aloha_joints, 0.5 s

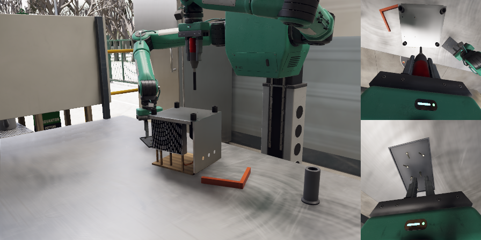R joints 86 50 -121 106 -104 58 -8, 515 -283 33, 0 0 -100, 93 -36 0, 20. L joints 98 20 -81 102 99 -100 87, 517 10 379, 0 0 -100, 7 -100 0, 34. Torso joints 672. Camera 1343 864 438, -64 -73 -24, -75 67 -3
[1.703, 0.357, -1.419, 1.787, 1.729, -1.737, 1.522, 0.31, 1.496, 0.869, -2.106, 1.846, -1.811, 1.020, -0.144, 0.18, 0.672]

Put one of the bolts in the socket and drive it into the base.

[1.700, 0.301, -1.417, 1.752, 1.724, -1.737, 1.472, 0.22, 1.479, 0.862, -2.108, 1.834, -1.825, 1.006, -0.139, 0.18, 0.672]
